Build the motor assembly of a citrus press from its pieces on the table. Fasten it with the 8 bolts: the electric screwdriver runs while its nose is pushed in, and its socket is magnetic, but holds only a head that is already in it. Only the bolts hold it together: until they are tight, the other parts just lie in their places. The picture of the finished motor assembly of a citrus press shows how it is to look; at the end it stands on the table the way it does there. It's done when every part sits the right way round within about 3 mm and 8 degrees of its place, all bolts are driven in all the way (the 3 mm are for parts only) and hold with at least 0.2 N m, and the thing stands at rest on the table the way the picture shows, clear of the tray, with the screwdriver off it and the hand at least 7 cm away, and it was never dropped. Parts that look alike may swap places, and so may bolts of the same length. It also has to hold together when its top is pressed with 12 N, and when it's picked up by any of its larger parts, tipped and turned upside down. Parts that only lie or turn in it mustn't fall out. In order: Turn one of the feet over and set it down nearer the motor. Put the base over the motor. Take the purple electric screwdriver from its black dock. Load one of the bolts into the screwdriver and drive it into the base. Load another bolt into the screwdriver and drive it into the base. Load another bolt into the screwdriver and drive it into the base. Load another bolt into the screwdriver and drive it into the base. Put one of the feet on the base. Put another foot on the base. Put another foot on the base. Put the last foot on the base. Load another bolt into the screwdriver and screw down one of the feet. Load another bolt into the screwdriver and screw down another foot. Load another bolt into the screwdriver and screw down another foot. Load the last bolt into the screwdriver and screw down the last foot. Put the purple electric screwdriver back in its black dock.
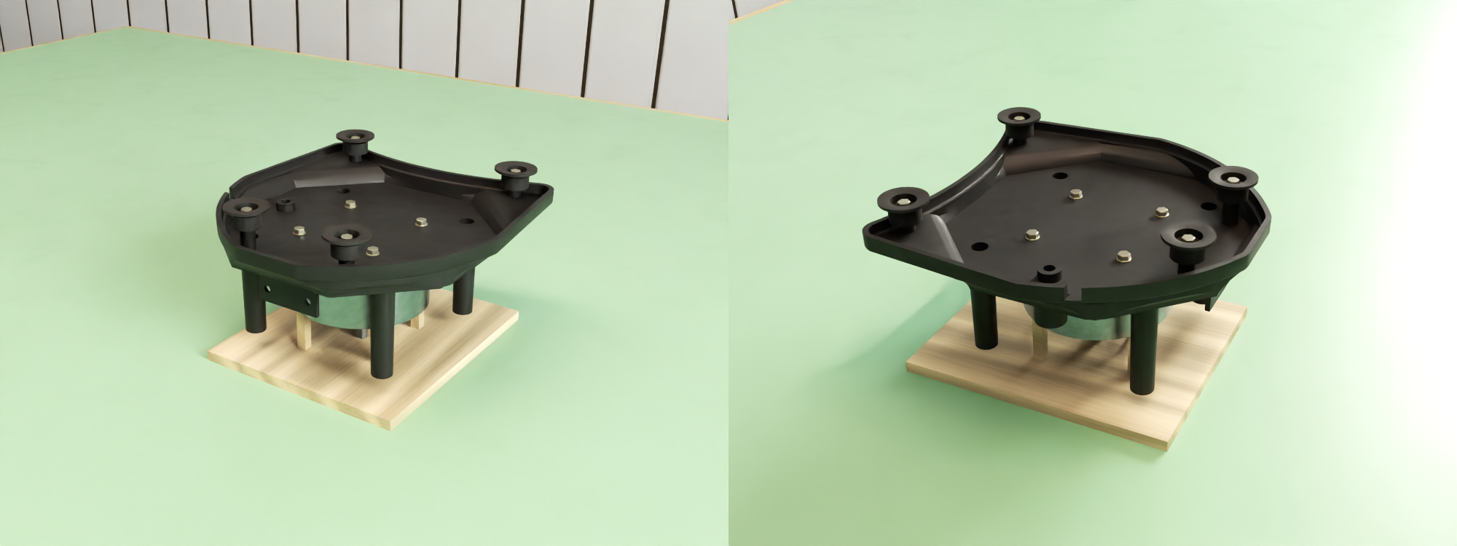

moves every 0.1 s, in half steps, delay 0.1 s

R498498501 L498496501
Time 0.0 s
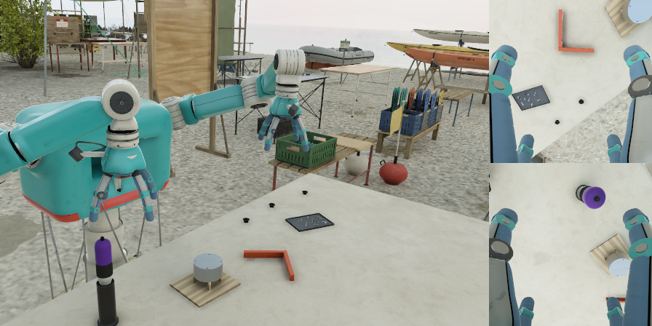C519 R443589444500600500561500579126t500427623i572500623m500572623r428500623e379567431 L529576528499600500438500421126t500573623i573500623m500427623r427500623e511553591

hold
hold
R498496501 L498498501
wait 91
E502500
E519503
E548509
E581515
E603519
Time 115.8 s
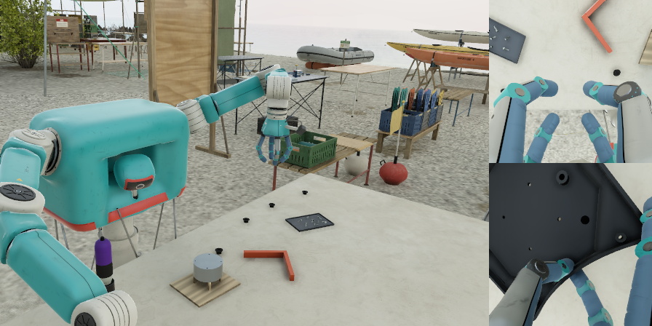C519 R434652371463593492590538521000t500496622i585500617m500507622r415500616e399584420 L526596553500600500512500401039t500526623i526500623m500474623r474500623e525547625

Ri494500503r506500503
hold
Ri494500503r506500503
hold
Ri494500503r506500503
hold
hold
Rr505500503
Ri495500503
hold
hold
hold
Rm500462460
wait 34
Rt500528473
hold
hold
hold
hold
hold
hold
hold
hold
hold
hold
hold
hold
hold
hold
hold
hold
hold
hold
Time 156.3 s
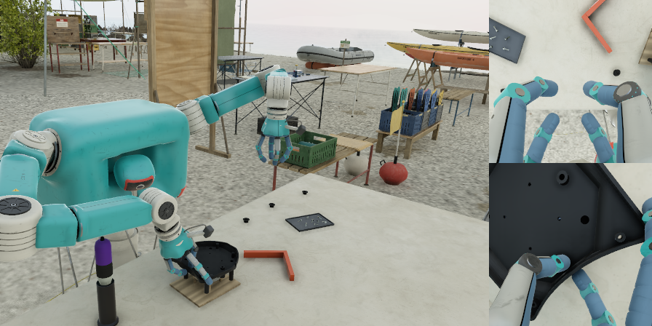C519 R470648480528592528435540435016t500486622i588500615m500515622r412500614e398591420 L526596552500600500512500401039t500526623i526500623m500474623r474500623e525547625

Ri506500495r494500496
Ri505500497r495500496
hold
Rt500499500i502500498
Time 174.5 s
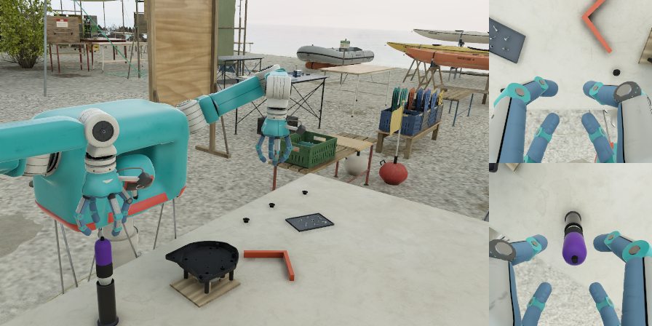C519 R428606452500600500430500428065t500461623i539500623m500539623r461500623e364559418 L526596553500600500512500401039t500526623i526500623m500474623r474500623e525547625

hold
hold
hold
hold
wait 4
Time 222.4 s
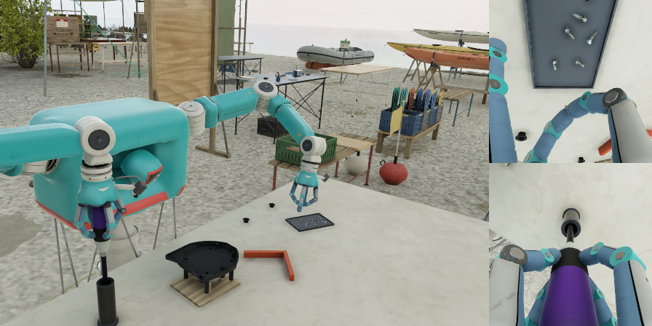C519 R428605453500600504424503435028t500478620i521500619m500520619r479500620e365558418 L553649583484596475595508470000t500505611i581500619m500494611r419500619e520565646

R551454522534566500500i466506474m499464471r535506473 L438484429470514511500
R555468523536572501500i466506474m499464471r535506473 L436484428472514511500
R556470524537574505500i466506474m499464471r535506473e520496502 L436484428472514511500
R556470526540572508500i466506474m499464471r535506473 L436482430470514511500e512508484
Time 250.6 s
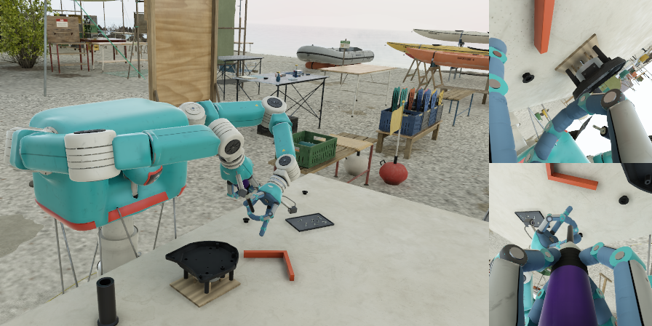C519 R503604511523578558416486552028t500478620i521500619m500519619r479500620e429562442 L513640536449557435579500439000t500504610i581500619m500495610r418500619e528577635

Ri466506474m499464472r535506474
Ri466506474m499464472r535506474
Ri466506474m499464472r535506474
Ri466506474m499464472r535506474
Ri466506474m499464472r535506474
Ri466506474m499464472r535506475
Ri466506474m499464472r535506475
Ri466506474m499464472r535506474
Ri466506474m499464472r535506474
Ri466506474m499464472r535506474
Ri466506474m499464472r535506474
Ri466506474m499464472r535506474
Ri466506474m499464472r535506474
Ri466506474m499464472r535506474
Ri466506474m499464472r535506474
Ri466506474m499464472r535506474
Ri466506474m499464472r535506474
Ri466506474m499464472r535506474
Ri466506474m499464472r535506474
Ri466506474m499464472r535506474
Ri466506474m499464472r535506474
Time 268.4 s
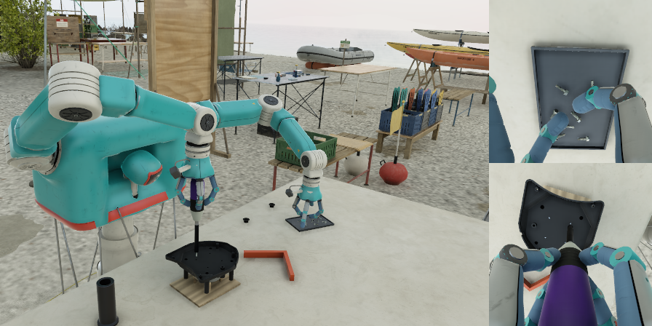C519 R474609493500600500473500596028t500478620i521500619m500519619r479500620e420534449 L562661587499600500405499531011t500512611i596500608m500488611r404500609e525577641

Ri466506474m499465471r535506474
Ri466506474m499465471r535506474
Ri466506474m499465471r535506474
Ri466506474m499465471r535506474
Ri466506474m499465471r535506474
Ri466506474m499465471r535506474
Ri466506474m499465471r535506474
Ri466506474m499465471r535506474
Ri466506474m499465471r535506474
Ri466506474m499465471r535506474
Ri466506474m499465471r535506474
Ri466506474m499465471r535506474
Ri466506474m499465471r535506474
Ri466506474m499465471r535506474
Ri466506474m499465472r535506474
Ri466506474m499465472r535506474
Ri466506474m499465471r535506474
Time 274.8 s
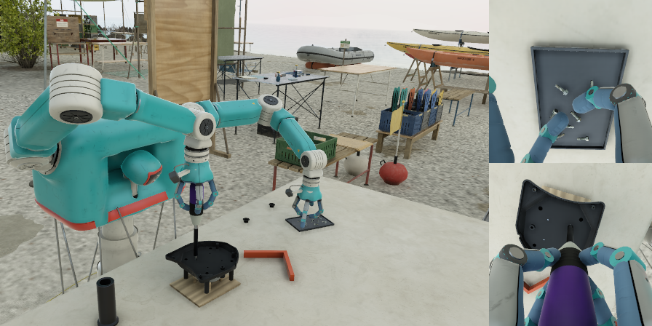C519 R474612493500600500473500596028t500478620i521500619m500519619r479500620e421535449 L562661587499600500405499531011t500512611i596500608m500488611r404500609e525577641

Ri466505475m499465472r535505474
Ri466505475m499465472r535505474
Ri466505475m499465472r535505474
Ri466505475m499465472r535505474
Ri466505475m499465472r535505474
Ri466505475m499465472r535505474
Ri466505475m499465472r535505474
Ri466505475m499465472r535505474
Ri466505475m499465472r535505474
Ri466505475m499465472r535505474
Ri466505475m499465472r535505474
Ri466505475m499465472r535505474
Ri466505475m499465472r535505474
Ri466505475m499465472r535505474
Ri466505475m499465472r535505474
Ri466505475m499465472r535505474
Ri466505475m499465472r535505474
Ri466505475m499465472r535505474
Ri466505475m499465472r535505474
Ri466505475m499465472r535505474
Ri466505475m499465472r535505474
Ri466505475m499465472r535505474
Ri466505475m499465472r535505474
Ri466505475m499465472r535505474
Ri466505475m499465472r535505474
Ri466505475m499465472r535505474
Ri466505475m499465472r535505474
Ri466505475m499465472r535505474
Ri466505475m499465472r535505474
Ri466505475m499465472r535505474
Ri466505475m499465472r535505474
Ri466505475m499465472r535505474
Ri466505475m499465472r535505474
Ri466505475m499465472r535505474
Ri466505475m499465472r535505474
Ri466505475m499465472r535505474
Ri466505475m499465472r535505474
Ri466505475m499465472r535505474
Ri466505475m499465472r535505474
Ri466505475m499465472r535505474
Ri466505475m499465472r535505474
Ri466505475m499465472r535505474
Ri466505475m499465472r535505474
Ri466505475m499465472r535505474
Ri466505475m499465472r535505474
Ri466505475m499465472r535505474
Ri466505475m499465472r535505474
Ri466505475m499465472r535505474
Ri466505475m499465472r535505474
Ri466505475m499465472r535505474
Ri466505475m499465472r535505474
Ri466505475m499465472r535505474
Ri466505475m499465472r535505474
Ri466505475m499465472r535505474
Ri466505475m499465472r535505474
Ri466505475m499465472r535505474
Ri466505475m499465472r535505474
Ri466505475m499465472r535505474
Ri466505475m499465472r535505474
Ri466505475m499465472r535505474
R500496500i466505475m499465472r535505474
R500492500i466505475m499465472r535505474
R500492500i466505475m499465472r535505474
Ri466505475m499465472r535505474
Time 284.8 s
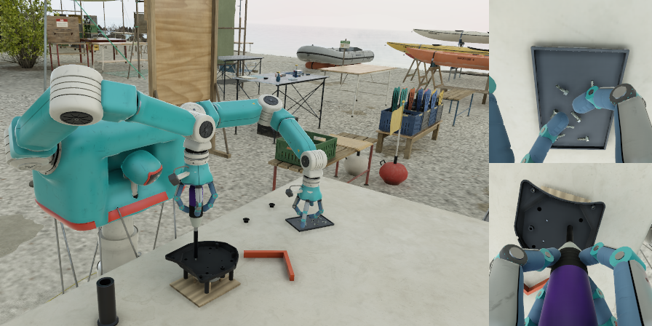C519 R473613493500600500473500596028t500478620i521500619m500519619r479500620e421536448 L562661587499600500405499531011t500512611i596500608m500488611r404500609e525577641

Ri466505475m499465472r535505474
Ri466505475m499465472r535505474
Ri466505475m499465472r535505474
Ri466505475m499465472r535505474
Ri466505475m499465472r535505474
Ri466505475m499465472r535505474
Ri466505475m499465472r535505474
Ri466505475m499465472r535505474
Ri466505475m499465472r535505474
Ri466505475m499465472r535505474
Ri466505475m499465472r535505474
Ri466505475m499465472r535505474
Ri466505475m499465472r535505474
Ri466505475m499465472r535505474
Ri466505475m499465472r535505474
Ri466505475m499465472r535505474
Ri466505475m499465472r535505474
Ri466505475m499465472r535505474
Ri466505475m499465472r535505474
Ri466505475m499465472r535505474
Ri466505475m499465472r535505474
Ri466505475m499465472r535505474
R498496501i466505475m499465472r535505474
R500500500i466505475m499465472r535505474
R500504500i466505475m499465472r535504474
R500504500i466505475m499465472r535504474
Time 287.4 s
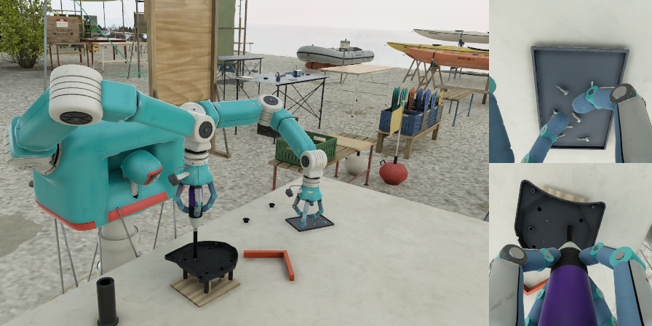C519 R473613493500600500473500596028t500478620i521500619m500519619r479500620e421536448 L562661587499600500405499531011t500512611i596500608m500488611r404500609e525577641

R498506501i466505475m499465472r535504474
Ri466505475m499465472r535504474
Ri466505475m499465472r535504474
Ri466505475m499465472r535504474
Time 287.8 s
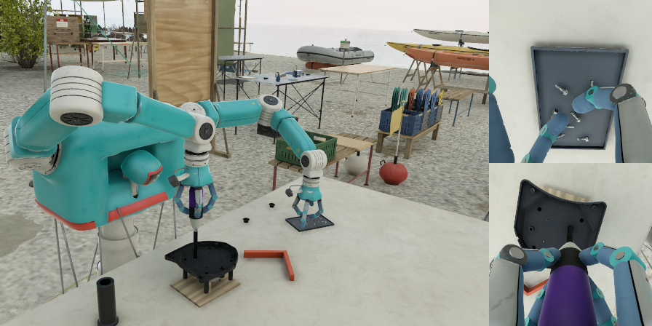C519 R473614493500600500473500596028t500478620i521500619m500519619r479500620e421536448 L562661587499600500405499531011t500512611i596500608m500488611r404500609e525577641

R498504501i466505475m499465472r535504474
Ri466505475m499465472r535504474
Ri466505475m499465472r535504474
R498504501i466505475m499465472r535504474
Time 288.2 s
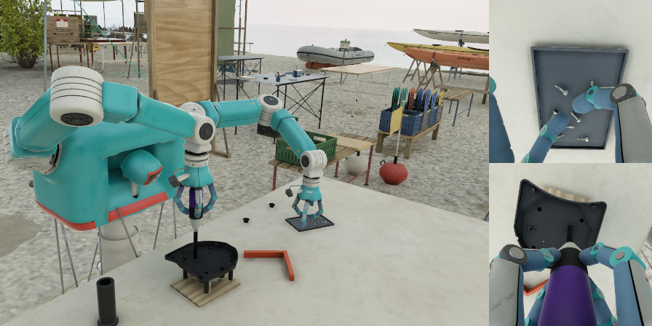C519 R473614493500600500473500596028t500478620i521500619m500519619r479500620e421536448 L562661587499600500405499531011t500512611i596500608m500488611r404500609e525577641

Ri466505475m499465472r535504474
Ri466504475m499465472r535504474
Ri466504475m499465472r535504474
R498504501i466504475m499465472r535504474
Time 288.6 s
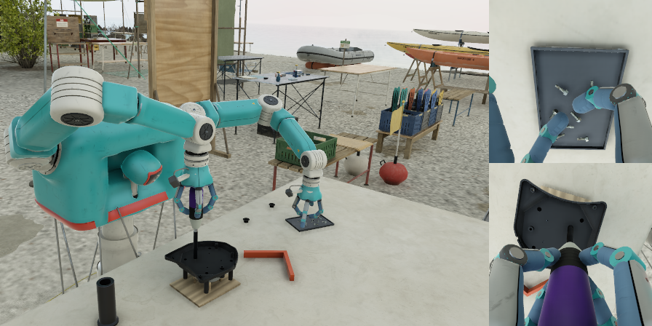C519 R473614493500600500473500596028t500478620i521500619m500519619r479500620e422536448 L562661587499600500405499531011t500512611i596500608m500488611r404500609e525577641

Ri466504475m499465472r535504474
Ri466504475m499465472r535504474
Ri466504475m499465472r535504474
R498504501i466504475m499465472r535504474
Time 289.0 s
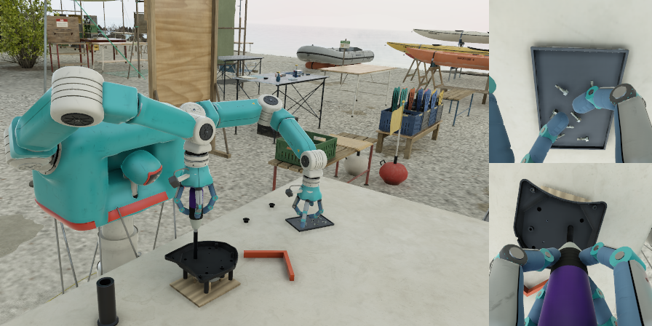C519 R473614493500600500473500596028t500478620i521500619m500519619r479500620e422536448 L562661587499600500405499531011t500512611i596500608m500488611r404500609e525577641

Ri466504475m499465472r535504474
Ri466504475m499465472r535504474
R497504499i466504475m499465472r535504474
Ri466504475m499465472r535504474
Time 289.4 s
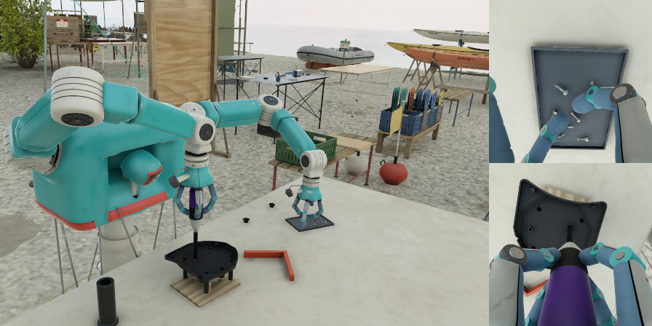C519 R473614493500600500473500596028t500478620i521500619m500519619r479500620e422537448 L562661587499600500405499531011t500512611i596500608m500488611r404500609e525577641

Ri466504475m499465472r535504474
R498504501i466504475m498465472r535504474
Ri466504475m498465472r535504474
Ri466504475m498465472r535504474
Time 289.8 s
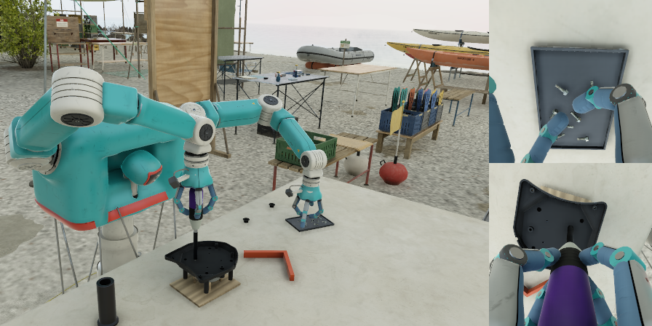C519 R473615493500600500473500596028t500478620i521500619m500519619r479500620e422537448 L562661587499600500405499531011t500512611i596500608m500488611r404500609e525577641

Ri466504475m498465472r535504474
Ri466504475m498465472r535504474
Ri466504475m498465472r535504474
Ri466504475m498465472r535504474e507544475
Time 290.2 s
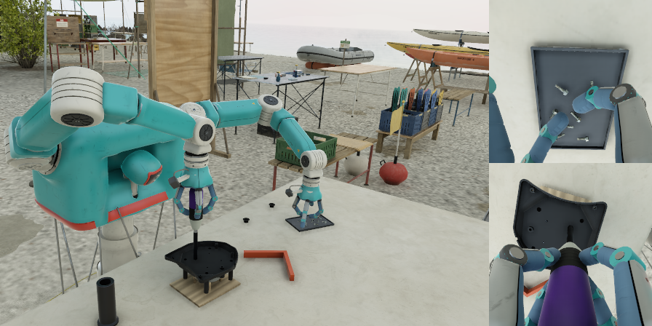C519 R473615493500600500473500596028t500478620i521500619m500519619r479500620e422537448 L562661587499600500405499531011t500512611i596500608m500488611r404500609e525577641

Ri466504475m498465472r535504474 Le499494498
Ri466504475m498465472r535504474
R498502501i466504475m498465472r535504474
Ri466504475m498465472r535504474
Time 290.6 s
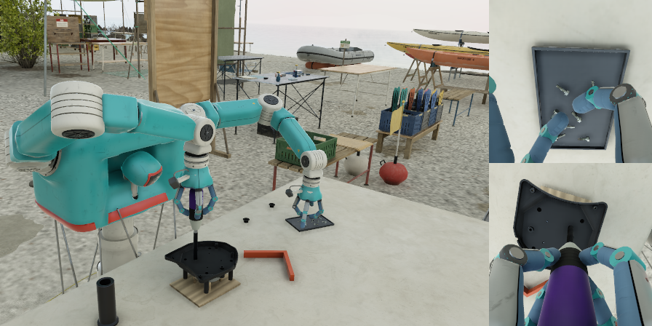C519 R473615493500600500473500596028t500478620i521500619m500519619r479500620e422542445 L562661587499600500405499531011t500512611i596500608m500488611r404500609e525576641

Ri466504475m498465472r535504474
Ri466504475m498465472r535504474
R498506501i466504475m498465472r535504474
Ri466504475m498465472r535504474
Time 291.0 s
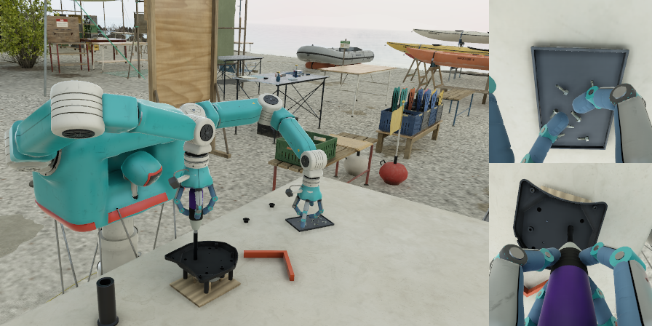C519 R473615493500600500473500596028t500478620i521500619m500519619r479500620e422542445 L562661587499600500405499531011t500512611i596500608m500488611r404500609e525576641

Ri466504476m498466473r535504474
Ri466504476m498466473r535504474
Ri466504476m498466473r535504474
Ri466504476m498466473r535504474
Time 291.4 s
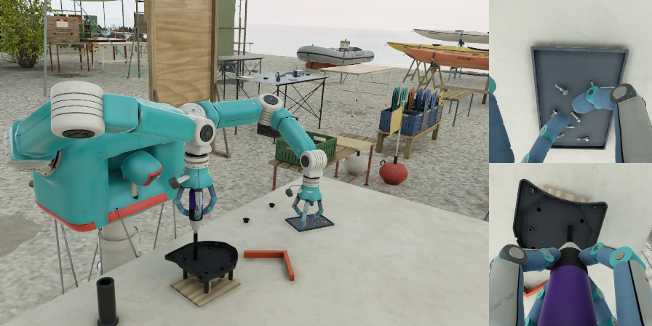C519 R473615493500600500473500596028t500478620i521500619m500519619r479500620e422542445 L562661587499600500405499531011t500512611i596500608m500488611r404500609e525576641

R498504501i466504476m498466473r535504474
Ri466504476m498466473r535504474
Ri466504476m498466473r535504474
Ri466504476m498466473r535504474
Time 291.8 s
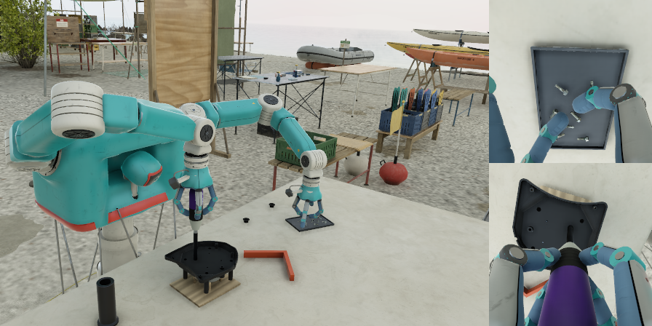C519 R473615493500600500473500596028t500478620i521500619m500519619r479500620e422542445 L562661587499600500405499531011t500512611i596500608m500488611r404500609e525576641

R498506501i466504476m498466473r535504474
Ri466504476m498466473r535504474
Ri466504476m498466473r535504474
Ri466504476m498466473r535504474
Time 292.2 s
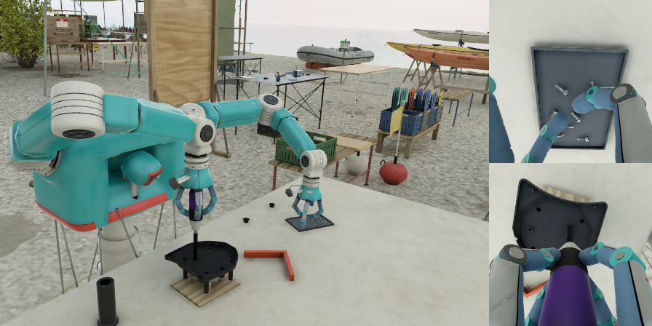C519 R473615493500600500473500596028t500478620i521500619m500519619r479500620e422542445 L562661587499600500405499531011t500512611i596500608m500488611r404500609e525576641

Rt500523487i466504476m498466473r535504474
Ri466504476m498466473r535504474
Ri466504476m498466473r535504474
Ri466504476m498466473r535504474
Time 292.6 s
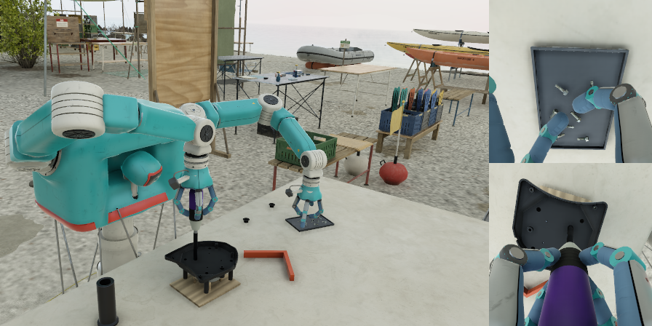C519 R473615493500600500473500596028t500478620i521500619m500519619r479500620e422542445 L562661587499600500405499531011t500512611i596500608m500488611r404500609e525576641

Ri466504476m498466473r535504474
Ri466504476m498466473r535504474
Ri466504476m498466473r535504474
Ri466504476m498466473r535504474
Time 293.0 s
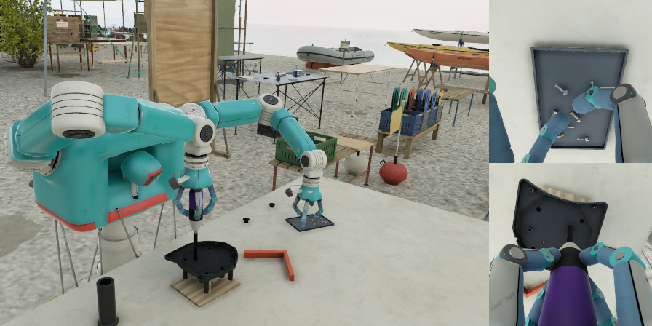C519 R473615493500600500473500596028t500478620i521500619m500519619r479500620e422542445 L562661587499600500405499531011t500512611i596500608m500488611r404500609e525576641

Ri466504476m498466473r535504474
Ri466504476m498466473r535504474
Ri466504476m498466473r535504474
Ri466504476m498466473r535504474
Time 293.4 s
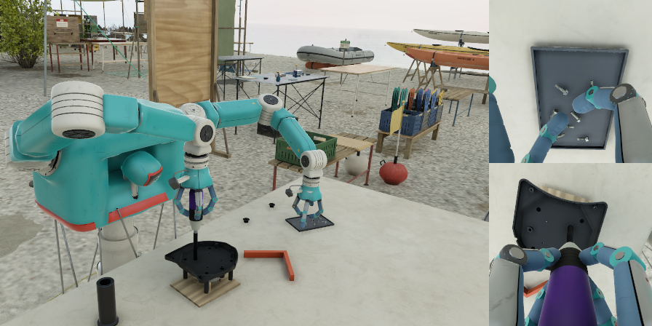C519 R473615493500600500473500596028t500478620i521500619m500519619r479500620e422542445 L562661587499600500405499531011t500512611i596500608m500488611r404500609e525576641

Ri466504476m498466473r535504474
Ri466504476m498466473r535504474
Ri466504476m498466473r535504474e507540481
Ri466504476m498466473r535504474
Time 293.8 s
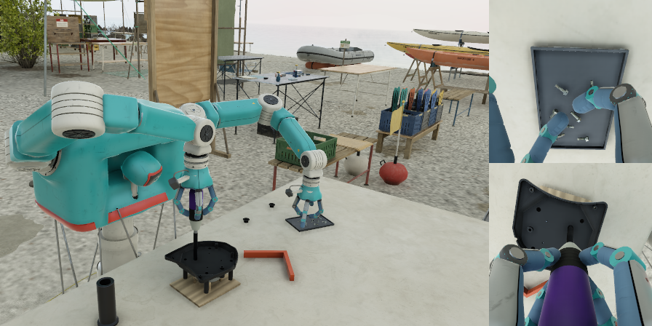C519 R473615493500600500473500596028t500478620i521500619m500519619r479500620e423545444 L562661587499600500405499531011t500512611i596500608m500488611r404500609e525576641

Ri466504476m498466473r535504474
Ri466504476m498466473r535504474
R498504501i466504475m498466473r535504474
Ri466504475m498466473r535504474
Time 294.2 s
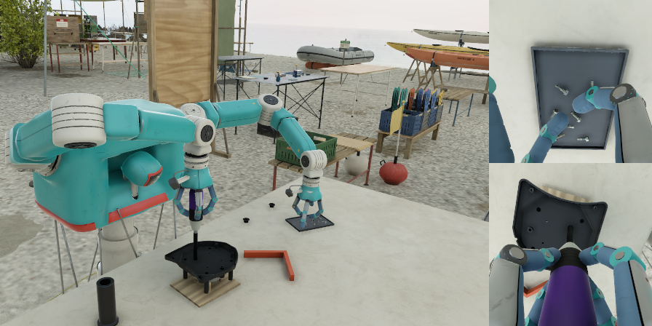C519 R473615493500600500473500596028t500478620i521500619m500519619r479500620e423547443 L562661587499600500405499531011t500512611i596500608m500488611r404500609e525576641

Ri466504475m498466473r535504474
Ri466504476m498466473r535504474
Ri466504476m498466473r535504474
Ri466504475m498466473r535504474
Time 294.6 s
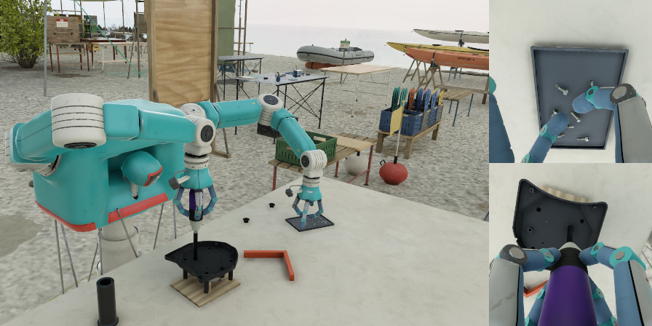C519 R473615493500600500473500596028t500478620i521500619m500519619r479500620e423547443 L562661587499600500405499531011t500512611i596500608m500488611r404500609e525576641

Rt500523486i466504475m498466473r535504474
Ri466504475m498466473r535504474
Ri466504475m498466473r535504474
Ri466504476m498466473r535504474
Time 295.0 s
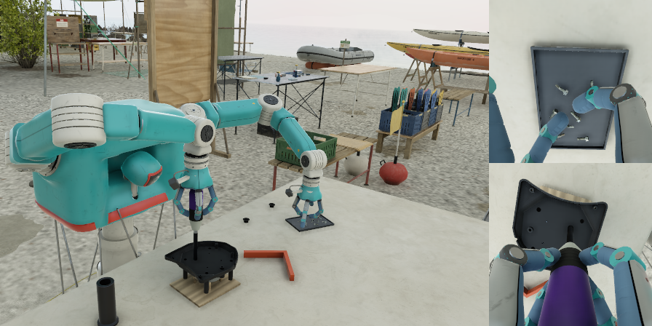C519 R473615493500600500473500596028t500478620i521500619m500519619r479500620e423547443 L562661587499600500405499531011t500512611i596500608m500488611r404500609e525576641

Ri466504476m498466473r535504474
Ri466504476m498466473r535504474
Ri466504475m498466473r535504474
Ri466504475m498466473r535504474
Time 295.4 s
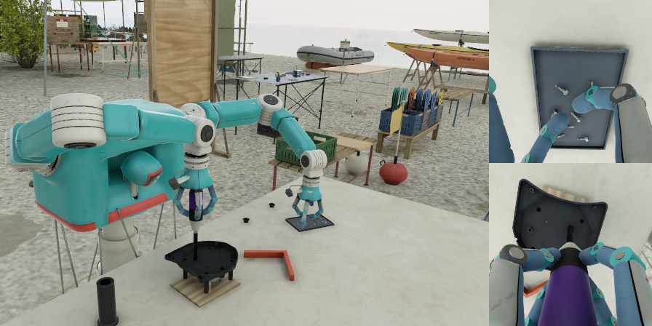C519 R473615493500600500473500596028t500478620i521500619m500519619r479500620e423547443 L562661587499600500405499531011t500512611i596500608m500488611r404500609e525576641

Ri466504476m498466473r535504474
Ri466504476m498466473r535504474
Ri466504475m498466473r535504474
Ri466504475m498466473r535504474
Ri466504475m498466473r535504474
Ri466504476m498466473r535504474
Ri466504475m498466473r535504474
Ri466504475m498466473r535504474
Ri466504475m498466473r535504474
Ri466504475m498466473r535504474
Ri466504475m498466473r535504474
Ri466504475m498466473r535504474
Ri466504475m498466473r535504474
Ri466504475m498466473r535504474
Ri466504475m498466473r535504474
Ri466504475m498466473r535504474
Ri466504475m498466473r535504474
Ri466504475m498466473r535504474
Ri466504475m498466473r535504474
Ri466504475m498466473r535504474
Ri466504475m498466473r535504474
Ri466504475m498466473r535504474
Ri466504475m498466473r535504474
Ri466504475m498466473r535504474
Ri466504475m498466473r535504474
Ri466504475m498466473r535504474
Ri466504475m498466473r535504474
Ri466504475m498466473r535504474
Ri466504475m498466473r535504474
Ri466504475m498466473r535504474
Ri466504475m498466473r535504474
Ri466504475m498466473r535504473
Ri466504475m498466473r535504473
Ri466504475m498466473r535504474
Ri466504475m498466473r535504474
Ri466504475m498466473r535504474
Ri466504475m498466473r535504473
Ri466504475m498466473r535504473
Ri466504475m498466473r535504473
Ri466504475m498466473r535504474
Ri466504475m498466473r535504474
Ri466504475m498466473r535504473
Ri466504475m498466473r535504473
Ri466504475m498466473r535504473
Ri466504476m498466473r535504474
Ri466504476m498466473r535504474
Ri466504475m498466473r535504473
Ri466504475m498466473r535504473
Ri466504475m498466473r535504473
Ri466504476m498466473r535504474
Ri466504476m498466473r535504474
Ri466504475m498466473r535504473
Ri466504475m498466473r535504473
Ri466504475m498466473r535504473
Ri466504475m498466473r535504474
Ri466504475m498466473r535504474
Ri466504476m498466474r535504474
Ri466504475m498466473r535504473
Ri466504475m498466473r535504473
Ri466504475m498466473r535504473
Ri466504475m498466473r535504474
Ri466504475m498466473r535504474
Ri466504476m498466474r535504474
Ri466504476m498466474r535504474
Ri466504475m498466473r535504473
Ri466504475m498466473r535504473 L499498498
Ri466504475m498466473r535504474 L498502494499502498500
Ri466504475m498466473r535504474 L497508490499506498500
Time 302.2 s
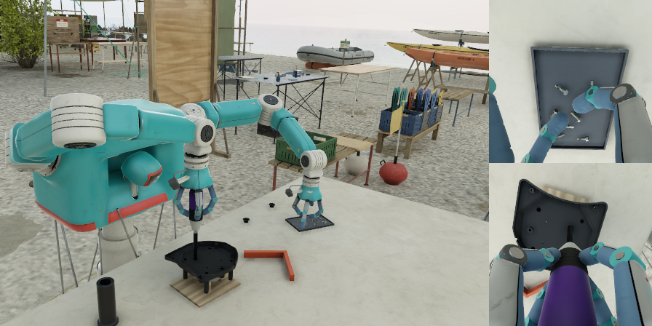C519 R473615493500600500473500596028t500478620i521500619m500519619r479500620e423547443 L562661587499600500405499531011t500512611i596500608m500488611r404500609e525576641

Ri466504476m498466474r535504474 L496516487500508500500
Ri466504476m498466474r535504474 L495520485500508500500
Ri466504475m498466473r535504473 L496522489500506500500
Ri466504475m498466473r535504473 L499518496
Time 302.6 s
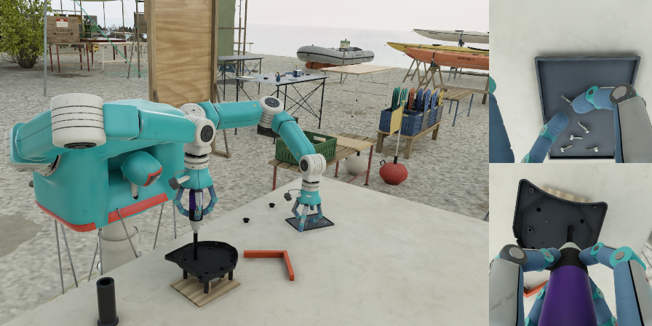C519 R473615493500600500473500596028t500478620i521500619m500519619r479500620e423547443 L561666584499600500407500537011t500512611i596500608m500488611r404500609e527579638

Ri466504476m498466474r535504474 L500512500
Ri466504476m498466474r535504474 L500506500
Ri466504476m498466474r535504474 Lr499500499
Ri466504475m498466473r535504473 Lr499500499
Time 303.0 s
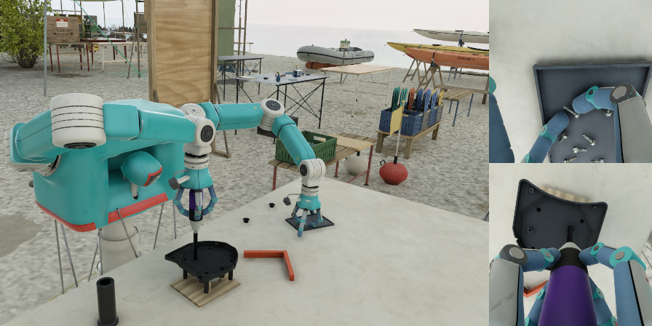C519 R473615493500600500473500596028t500478620i521500619m500519619r479500620e423547443 L562668584500600500407500537011t500512611i596500608m500488611r403500608e527580638

Ri466504476m498466474r535504474 Lt500498500m500502500r501500500
Ri466504476m498466474r535504474 L498500501t500496500m500504500
Ri466504476m498466474r535504474 Lt500496501
Ri466504476m498466474r535504474 Lt500496501m500504501
Ri466504476m498466474r535504474 Lt500496500m500504500
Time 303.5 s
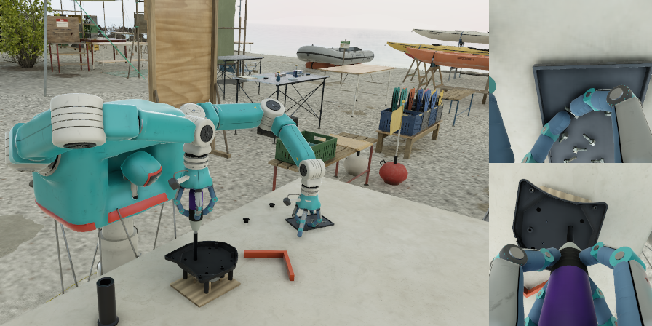C519 R473615493500600500473500596028t500478620i521500619m500519619r479500620e423547443 L562668584500600500407500537002t500508611i596500608m500492611r404500609e527580638

Ri466504476m498466474r535504474 Lt500495500m500505500
Ri466504476m498466474r535504474 Lt500500499m500501499
Ri466504476m498466474r535504474 Lt500498498i497500502m500504497r501500501
Ri466504476m498466474r535504474 Li495500504m500504496r504500503
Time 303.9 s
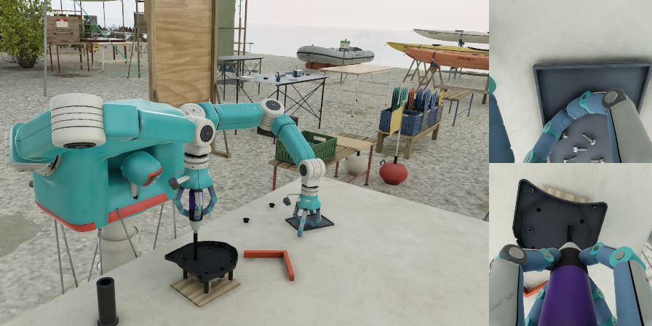C519 R473615493500600500473500596028t500478620i521500619m500519619r479500620e423547443 L562668584500600500407500537000t500506611i595500609m500494611r404500609e527580638

Ri466504476m498466474r535504474 Li495500504m500504497r505500505
Ri466504476m498466474r535504474 Li495500504r506500505
Ri466504476m498466474r535504474 Li495500504r506500505
Ri466504476m498466474r535504474 Li494500504
